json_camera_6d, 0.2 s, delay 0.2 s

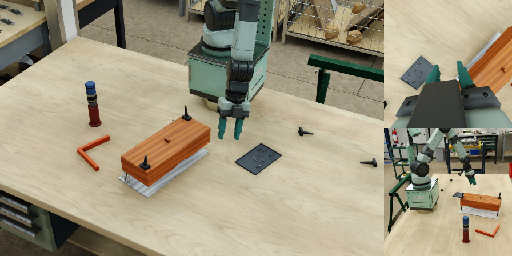R 121 23 1743, -13 92 36, -97 -4 -26, 44. Camera 1239, 0 -80 -61
{"arm": {"position": [0.121, 0.023, 1.743], "rotation": [0.223, 0.386, -0.895, -0.966, -0.035, -0.256], "gripper": 0.044}}

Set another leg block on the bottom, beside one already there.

{"arm": {"position": [0.184, 0.012, 1.781], "rotation": [0.424, 0.531, -0.734, -0.896, 0.130, -0.424], "gripper": 0.044}}
